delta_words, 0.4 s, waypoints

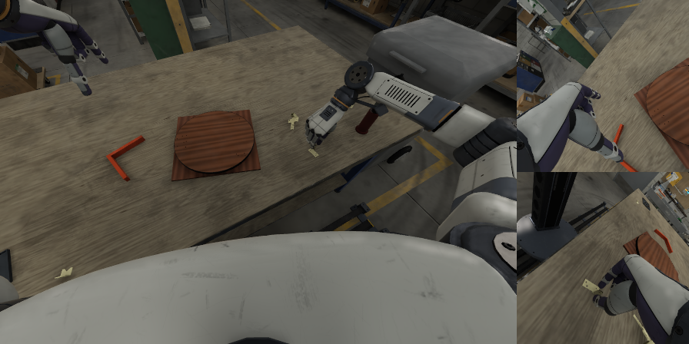R 204 481 390, 0 100 0, -82 0 -57, 5, tips 15 32 125, 16 61 126, 6 43 74, -10 40 66, -22 39 60. L -360 222 380, 0 100 0, 13 0 -99, 72, tips 15 12 123, 15 -106 124, 6 -43 74, -10 -40 66, -21 -39 60. Base. Camera 514, 0 87 50, 100 0 0

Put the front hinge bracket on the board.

R down 10 near 1 tipaway 0t500500500i500500500m499500500r500500500l500500500 L right 0 cw 1 tipleft 1 close 1t500500500i500500500m500500500r500500500l500500500 B500500500
